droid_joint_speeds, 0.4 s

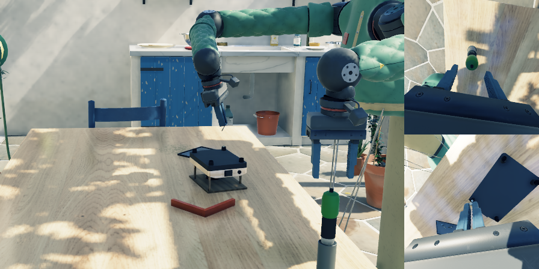R joints 88 13 -100 97 102 -85 -68, 634 157 189, -28 -6 -96, 46 87 -19, 6. L joints 57 98 -67 88 94 -80 -105, 534 905 247, -1 0 -100, 99 -10 -1, 60. Torso joints 722. Camera 952 1983 593, -13 -96 -24, -99 13 2

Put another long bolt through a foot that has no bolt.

[-0.25, -0.13, 0.19, -0.26, 0.29, 0.09, -0.38, 1.00, 0.01, 0.00, -0.01, 0.00, 0.00, 0.00, 0.00, 0.46, 0.001]
